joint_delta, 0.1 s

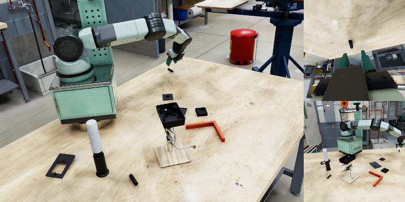R joints -98 84 53 62 -22 46 95, -443 441 79, -55 -25 -80, 48 -87 -6, 42. Camera 1174 269 727, -87 2 -49, 7 99 -9

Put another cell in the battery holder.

R472532504475507450518500
